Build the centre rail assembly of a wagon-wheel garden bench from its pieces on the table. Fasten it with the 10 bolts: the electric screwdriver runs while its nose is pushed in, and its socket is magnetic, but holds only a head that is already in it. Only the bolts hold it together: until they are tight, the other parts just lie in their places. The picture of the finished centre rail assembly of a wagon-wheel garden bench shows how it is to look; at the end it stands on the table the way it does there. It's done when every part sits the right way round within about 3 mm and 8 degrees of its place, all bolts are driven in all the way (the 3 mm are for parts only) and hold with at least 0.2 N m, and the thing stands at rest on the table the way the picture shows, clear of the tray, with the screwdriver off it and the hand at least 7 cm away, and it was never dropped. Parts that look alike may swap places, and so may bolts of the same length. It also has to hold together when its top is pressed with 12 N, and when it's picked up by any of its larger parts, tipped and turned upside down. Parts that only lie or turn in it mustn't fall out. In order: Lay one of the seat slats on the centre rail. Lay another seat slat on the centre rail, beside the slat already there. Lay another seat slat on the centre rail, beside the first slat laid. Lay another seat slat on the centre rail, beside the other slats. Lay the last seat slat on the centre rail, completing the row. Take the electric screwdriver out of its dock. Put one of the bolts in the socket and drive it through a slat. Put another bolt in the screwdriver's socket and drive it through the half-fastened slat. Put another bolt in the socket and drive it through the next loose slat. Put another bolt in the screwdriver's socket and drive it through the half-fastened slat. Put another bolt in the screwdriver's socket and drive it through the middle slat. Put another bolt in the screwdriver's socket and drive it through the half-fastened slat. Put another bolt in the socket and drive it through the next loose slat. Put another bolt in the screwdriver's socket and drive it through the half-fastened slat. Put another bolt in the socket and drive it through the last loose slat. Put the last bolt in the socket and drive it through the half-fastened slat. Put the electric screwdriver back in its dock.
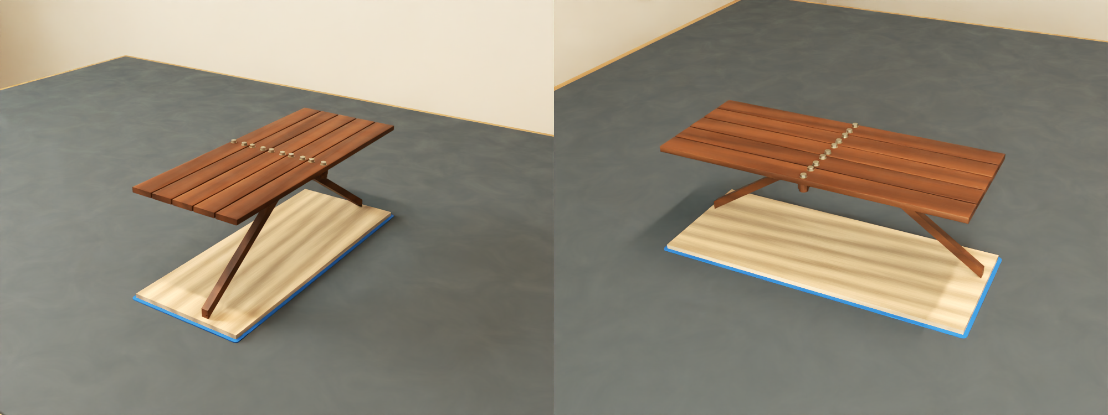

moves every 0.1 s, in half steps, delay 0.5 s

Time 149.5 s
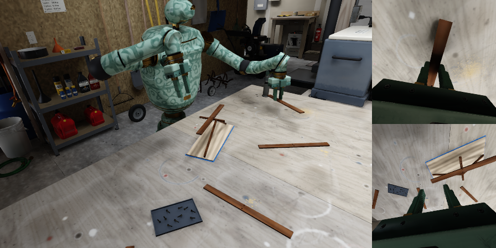C529 R497587462519597485558501581046e417555465 L625634544503600493599498515023e594603610

L426438470518536501500e513404450
L430442471520530502500e505402442
L447454478516522501500
L464466487512514500500e494442466
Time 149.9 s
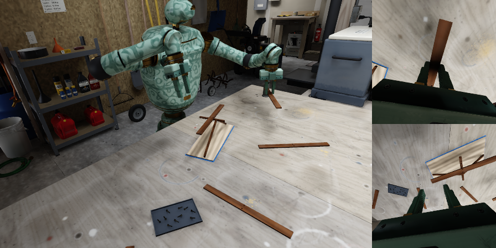C529 R497587462519597485558501581046e417555465 L609620537503600497599496484023e598593607

L481480494506508499500
hold
hold
hold
